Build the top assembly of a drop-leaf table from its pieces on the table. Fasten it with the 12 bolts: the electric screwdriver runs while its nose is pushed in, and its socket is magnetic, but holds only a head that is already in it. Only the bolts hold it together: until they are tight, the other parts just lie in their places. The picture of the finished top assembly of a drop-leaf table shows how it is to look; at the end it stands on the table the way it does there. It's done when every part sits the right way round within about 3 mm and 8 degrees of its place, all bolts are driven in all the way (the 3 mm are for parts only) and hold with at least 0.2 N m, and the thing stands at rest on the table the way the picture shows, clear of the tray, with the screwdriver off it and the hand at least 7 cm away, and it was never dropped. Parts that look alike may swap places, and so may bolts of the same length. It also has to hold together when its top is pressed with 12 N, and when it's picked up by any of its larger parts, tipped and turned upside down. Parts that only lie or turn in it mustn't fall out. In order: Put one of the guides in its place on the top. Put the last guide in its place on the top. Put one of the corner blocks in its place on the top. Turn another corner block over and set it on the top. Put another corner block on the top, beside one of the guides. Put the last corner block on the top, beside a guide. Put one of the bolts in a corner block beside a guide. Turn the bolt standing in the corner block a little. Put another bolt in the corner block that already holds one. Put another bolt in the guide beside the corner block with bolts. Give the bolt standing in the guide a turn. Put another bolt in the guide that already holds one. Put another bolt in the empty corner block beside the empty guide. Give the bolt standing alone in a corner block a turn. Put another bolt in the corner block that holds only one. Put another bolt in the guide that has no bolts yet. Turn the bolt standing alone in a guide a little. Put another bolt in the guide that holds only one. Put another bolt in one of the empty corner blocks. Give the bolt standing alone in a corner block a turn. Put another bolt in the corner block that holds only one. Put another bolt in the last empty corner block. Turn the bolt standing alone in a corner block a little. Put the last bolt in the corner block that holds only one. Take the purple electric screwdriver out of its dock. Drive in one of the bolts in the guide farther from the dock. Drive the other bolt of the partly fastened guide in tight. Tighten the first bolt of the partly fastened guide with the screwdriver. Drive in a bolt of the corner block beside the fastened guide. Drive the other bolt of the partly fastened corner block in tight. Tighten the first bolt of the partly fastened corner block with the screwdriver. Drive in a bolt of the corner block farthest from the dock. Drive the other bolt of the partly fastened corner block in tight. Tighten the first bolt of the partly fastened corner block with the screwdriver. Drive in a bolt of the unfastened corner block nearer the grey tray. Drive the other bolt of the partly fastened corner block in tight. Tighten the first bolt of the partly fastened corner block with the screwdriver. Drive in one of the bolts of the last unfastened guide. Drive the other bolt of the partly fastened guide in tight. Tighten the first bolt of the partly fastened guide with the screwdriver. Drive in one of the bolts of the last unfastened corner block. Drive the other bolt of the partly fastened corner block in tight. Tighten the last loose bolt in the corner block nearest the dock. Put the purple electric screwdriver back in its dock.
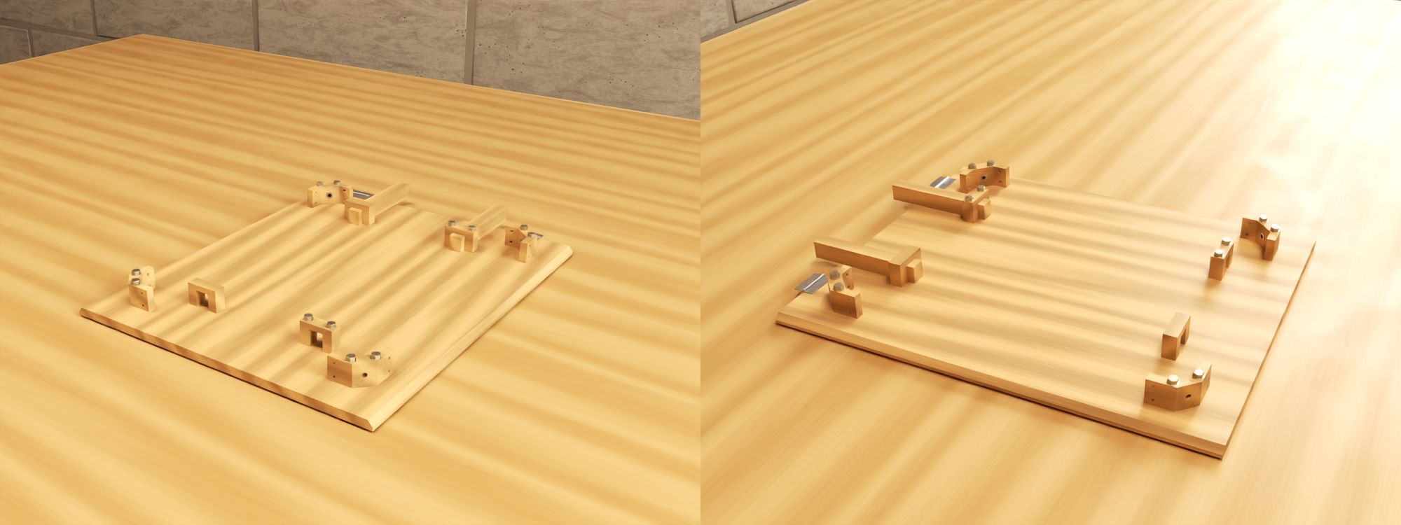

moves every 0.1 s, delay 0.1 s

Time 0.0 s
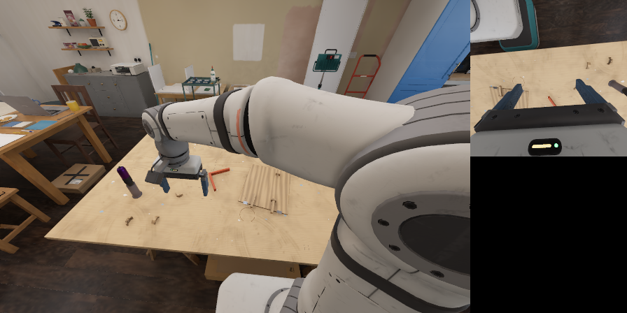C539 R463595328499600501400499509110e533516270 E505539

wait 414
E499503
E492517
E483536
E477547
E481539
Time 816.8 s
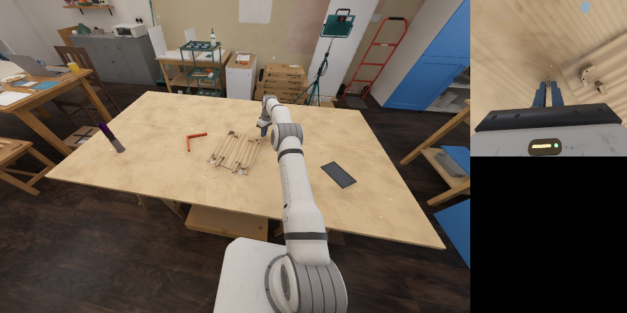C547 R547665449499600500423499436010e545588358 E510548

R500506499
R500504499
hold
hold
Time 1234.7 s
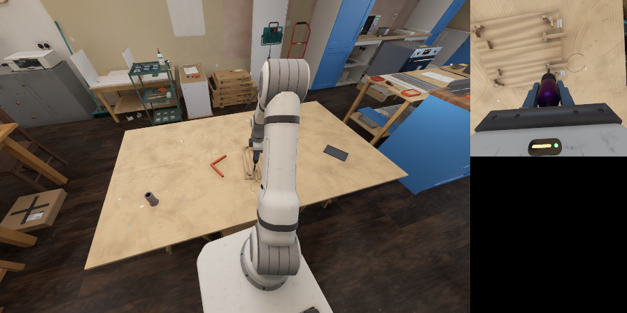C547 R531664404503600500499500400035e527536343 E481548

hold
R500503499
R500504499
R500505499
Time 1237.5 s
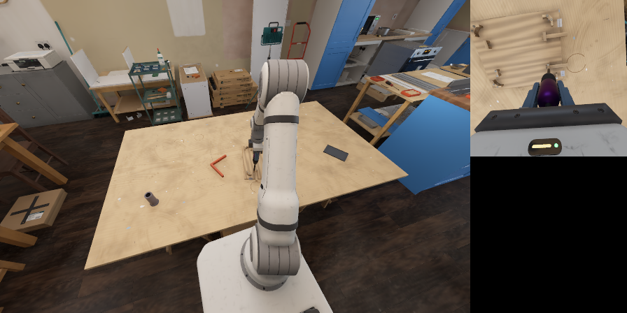C547 R531666404504600500499500400035e527537344 E481548

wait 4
R500503500
R500500500
R500499500
R501499500
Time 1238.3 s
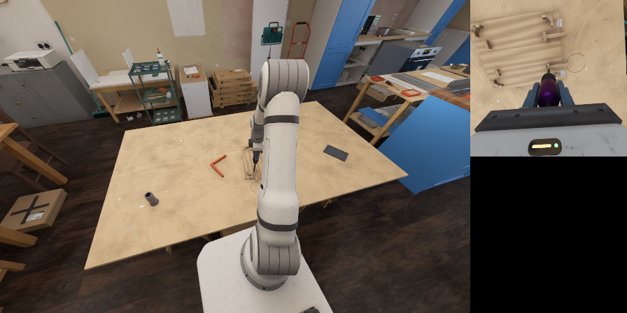C547 R531665404504600500499500400035e527536343 E481548

R501499500
hold
hold
hold
R500500500
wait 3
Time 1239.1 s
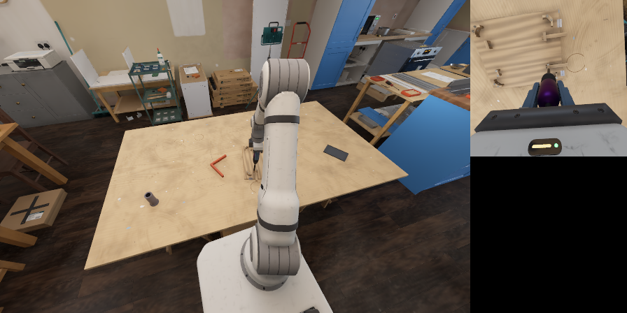C547 R531665404503600500499500400035e527536343 E481548

hold
hold
hold
hold
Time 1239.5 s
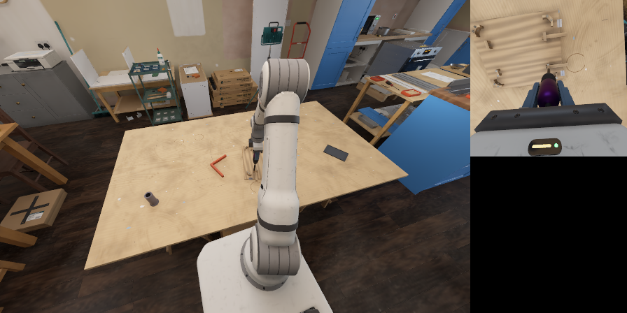C547 R531665404503600500499500400035e527536343 E481548

hold
hold
hold
hold
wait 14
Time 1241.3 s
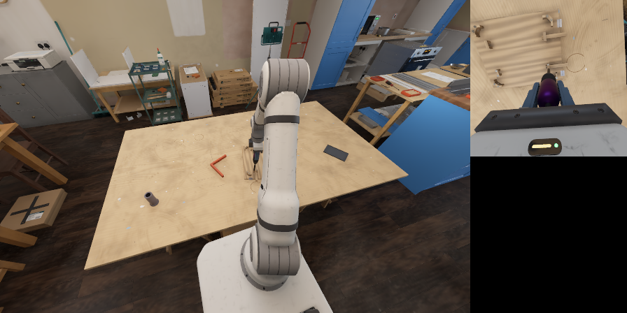C547 R531665404503600500499500400035e527536343 E481548

hold
hold
hold
hold
hold
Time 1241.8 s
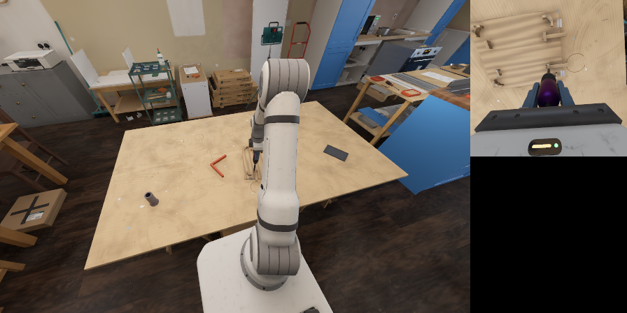C547 R531665404503600500499500400035e527536343 E481548

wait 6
R499500500
R498500501499500498500
R495500502498500496500
R493500502497500494500
R491500503497500493500
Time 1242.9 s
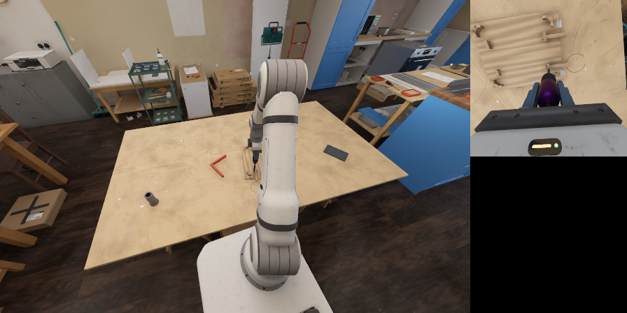C547 R531665404505600499499499400035e526537343 E481548

R489501503497500492500
R488501504497500492500
R488502504496500492500
R489502504496500493500
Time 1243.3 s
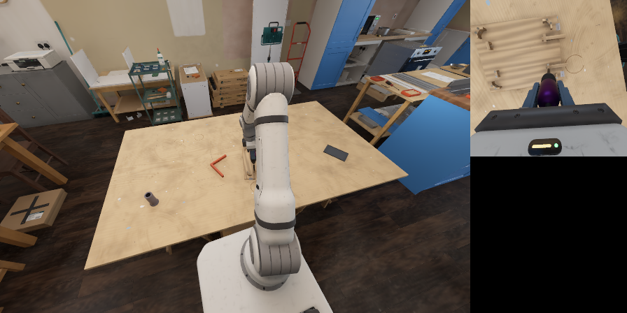C547 R527665405517598494498495400035e520539346 E481548

R489502503497500493500
R489502503497500493500
R489502503497500493500
R490502503497500494500
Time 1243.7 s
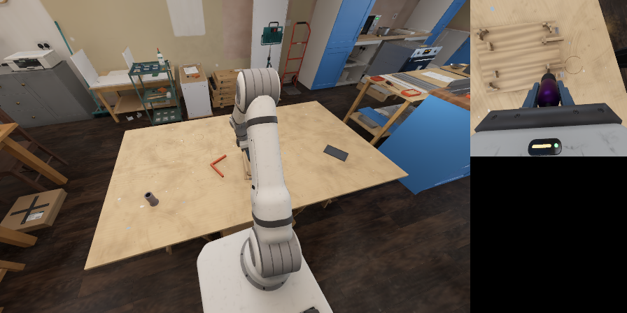C547 R522666407531594489497489401035e513544350 E481548

R493500502498500496500
R495498501499500498500
R497496501
R499494500499500499500
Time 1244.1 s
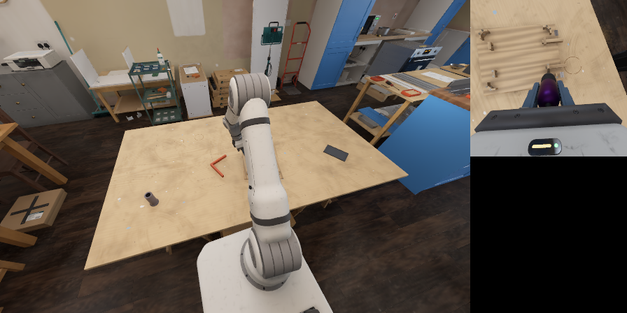C547 R519666408538591486496486401035e510547352 E481548

R500492500
R500490500500500500500
R500488498501500502500
R499488495502500505500
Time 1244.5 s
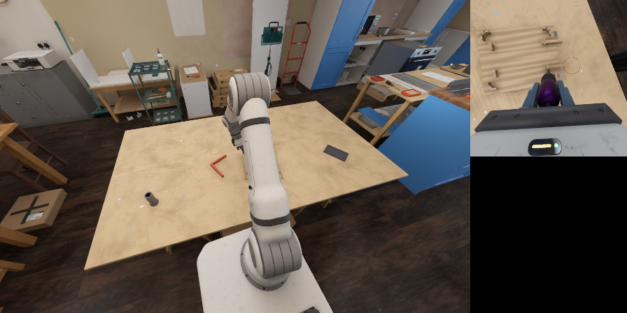C547 R519664408539591485496486401035e510546351 E481548

R499491491504500509500
R499493489506500513500
R499493487506500515500
R499493487506500515500
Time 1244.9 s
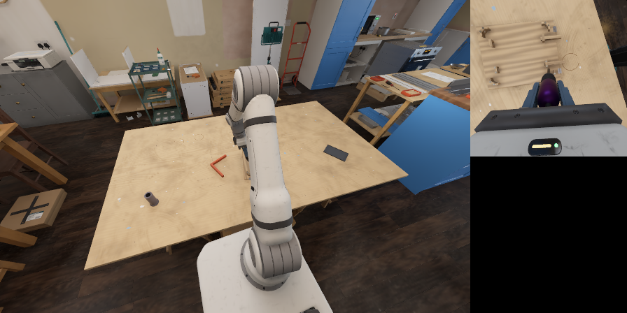C547 R518661405528596490498491400035e513539345 E481548

R499494488505500514500
R499496490505500512500
R499499493503500509500
R500502495502500505500
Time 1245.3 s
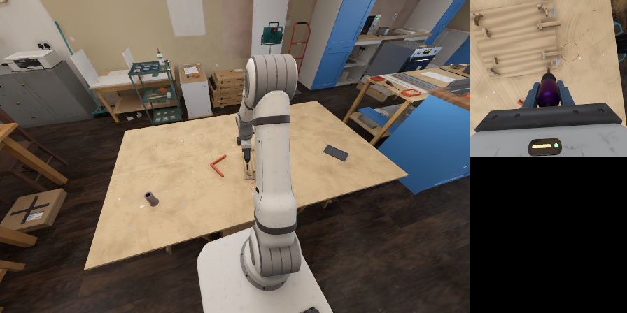C547 R518659401508600498499499400035e519533338 E481548

hold
R500500500500500501500
hold
hold
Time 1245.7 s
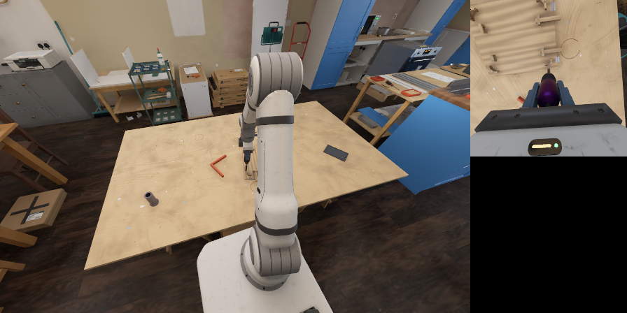C547 R518660400503600500499500400035e520532337 E481548

hold
hold
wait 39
R503500499
R505501498
